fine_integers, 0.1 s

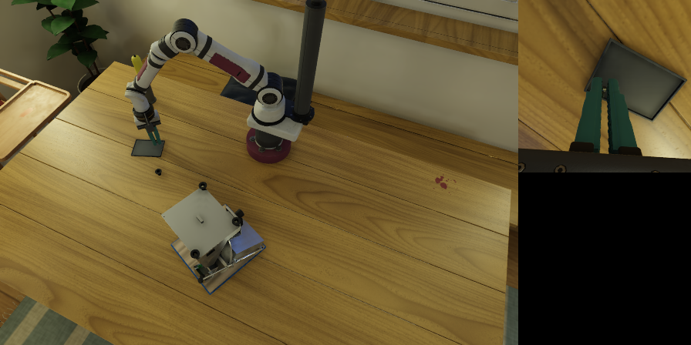R 177 -384 34, 1 4 -100, 68 -73 -2, 6. Camera 768 315 1054, -51 -23 -83, -41 91 -1
17703,-38366,3385,-28944,-11405,-344,608

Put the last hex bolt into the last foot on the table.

17594,-36182,4047,-28169,-10751,-1393,3
